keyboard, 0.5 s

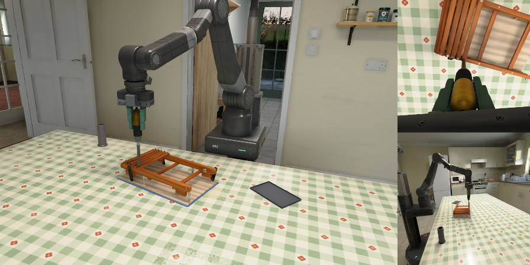R -201 284 922, 1 100 0, 98 -1 -22, 29. Base. Camera 504, 1 31 95, 100 -3 0

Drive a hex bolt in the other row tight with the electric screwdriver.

> f5 x10
